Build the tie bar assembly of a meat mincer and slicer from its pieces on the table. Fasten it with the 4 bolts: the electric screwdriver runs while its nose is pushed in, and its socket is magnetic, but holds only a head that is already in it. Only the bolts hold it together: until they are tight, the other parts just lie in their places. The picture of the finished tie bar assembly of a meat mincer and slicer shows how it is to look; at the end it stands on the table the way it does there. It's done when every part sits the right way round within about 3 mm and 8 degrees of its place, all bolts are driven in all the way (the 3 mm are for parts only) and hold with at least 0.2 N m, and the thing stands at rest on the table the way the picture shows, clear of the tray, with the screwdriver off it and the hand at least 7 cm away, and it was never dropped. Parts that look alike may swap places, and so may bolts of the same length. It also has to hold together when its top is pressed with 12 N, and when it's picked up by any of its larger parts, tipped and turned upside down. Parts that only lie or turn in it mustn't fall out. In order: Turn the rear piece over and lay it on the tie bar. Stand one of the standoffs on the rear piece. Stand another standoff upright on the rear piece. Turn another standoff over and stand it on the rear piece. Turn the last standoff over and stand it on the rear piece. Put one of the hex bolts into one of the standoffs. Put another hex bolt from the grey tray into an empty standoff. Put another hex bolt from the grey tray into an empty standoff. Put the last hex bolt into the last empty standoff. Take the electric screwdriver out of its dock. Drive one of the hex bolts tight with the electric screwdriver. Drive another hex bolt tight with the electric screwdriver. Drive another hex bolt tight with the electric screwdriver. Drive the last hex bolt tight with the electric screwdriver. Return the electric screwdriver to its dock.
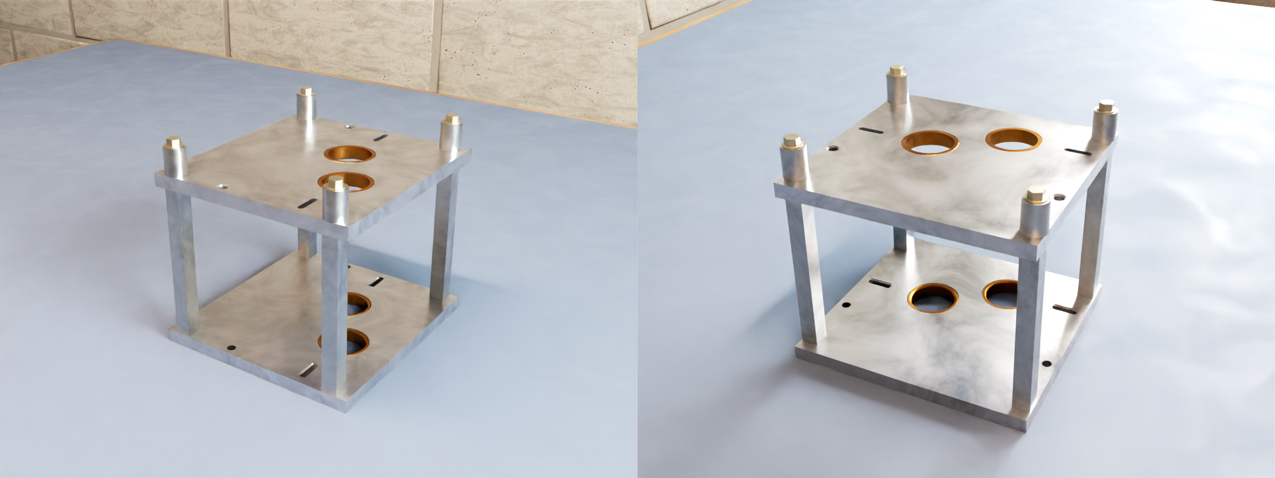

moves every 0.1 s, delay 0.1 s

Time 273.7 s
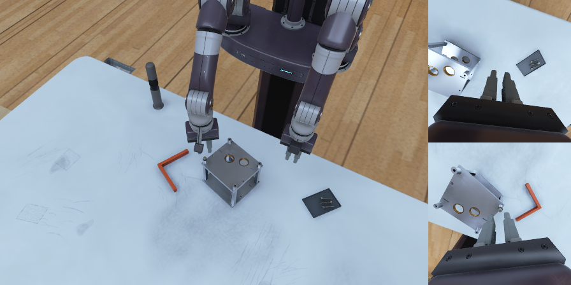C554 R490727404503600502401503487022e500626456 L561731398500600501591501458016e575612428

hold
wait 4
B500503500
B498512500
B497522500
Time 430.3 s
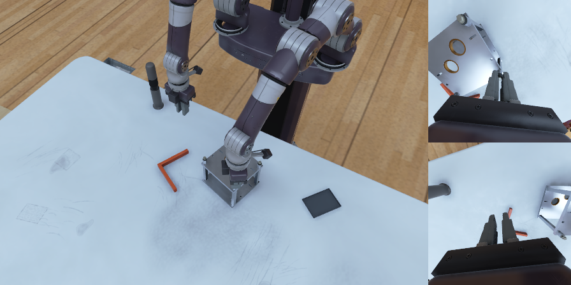C554 R469733450501600501584500445016e484613475 L515740379501600499507499400011e550638420

L500501500
L500502501
L501502501
L502503501
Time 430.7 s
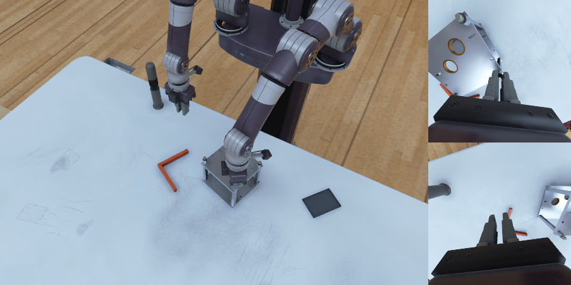C554 R469733451501600501584500445016e484613475 L515740379501600499507499400011e550639420

L502504501
L501499501
hold
hold
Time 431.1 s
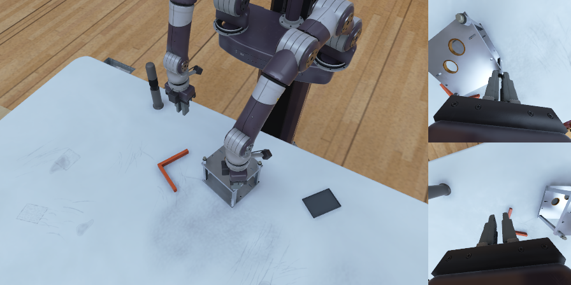C554 R469734450501600501584500445016e484613475 L515740379501600499507499400011e550639420

hold
hold
hold
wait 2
L501499501500495500500
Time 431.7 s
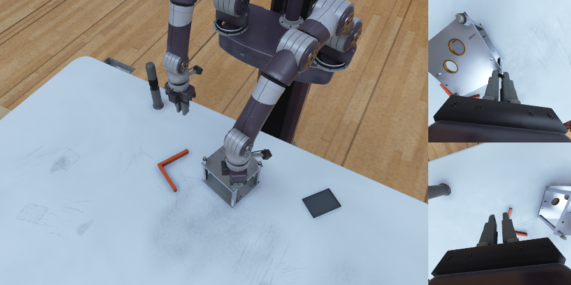C554 R469733450501600501584500445016e484613475 L515740379501600500507500400011e550639420

L502500501500485500500
L502500501500472500500
L501500501500458500500
L500499502500449500500
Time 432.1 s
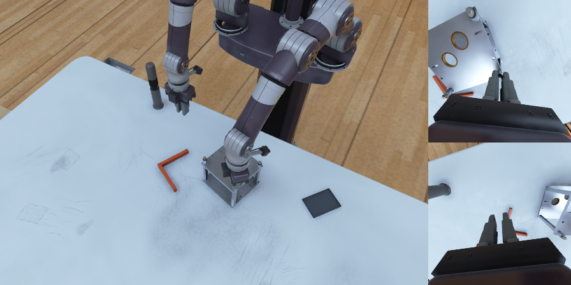C554 R469733450501600501584500445016e484613475 L515740379501600500537499407011e550639420

L500500501500447500500
L500500501500447500500
L501500500500447501500
L501500500500447501500
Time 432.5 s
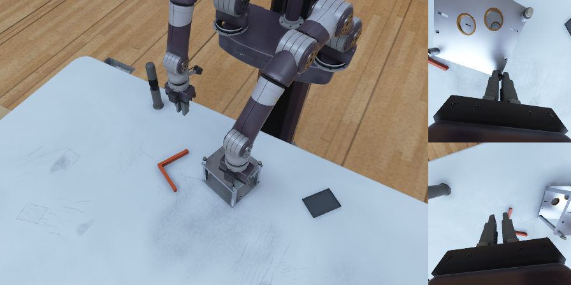C554 R469733450501600501584500445016e484613475 L515740379502600501592499461011e550639420

L502500500500446500500
L502500500500446500500
L501500500500446500500
L501500500500447499500
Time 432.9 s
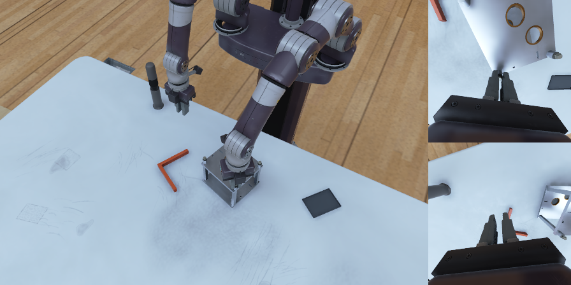C554 R469733450501600501584500445016e484613475 L515740379500600502595499530011e550639419

L501501500500446499500
L501501500499446500500
L502501500499446500500
L502501500500446500500
